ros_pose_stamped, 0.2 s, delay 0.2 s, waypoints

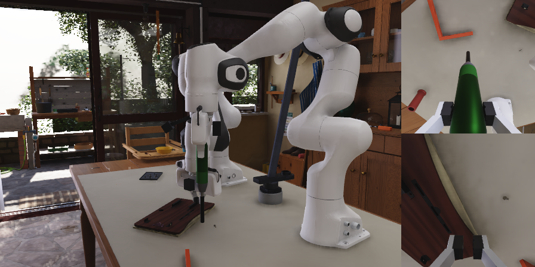R 370 74 87, 0 1 -100, -31 95 1, 10. L 470 317 312, 1 0 -100, -50 -86 0, 33. Camera 863 1145 487, -42 -90 -14, -90 43 -1
right_pose: {position: {x: 0.3704, y: 0.0735, z: 0.0866}, orientation: {x: -0.154, y: 0.988, z: 0.003, w: 0.001}}
right_gripper: {position: 0.0104}
left_pose: {position: {x: 0.4698, y: 0.3171, z: 0.3116}, orientation: {x: 0.965, y: -0.261, z: 0.003, w: 0.001}}
left_gripper: {position: 0.0328}

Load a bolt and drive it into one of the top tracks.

right_pose: {position: {x: 0.3566, y: 0.1013, z: 0.0803}, orientation: {x: -0.356, y: 0.934, z: 0.001, w: 0.001}}
left_pose: {position: {x: 0.4701, y: 0.3169, z: 0.3126}, orientation: {x: 0.965, y: -0.261, z: 0.003, w: 0.001}}
left_gripper: {position: 0.0000}
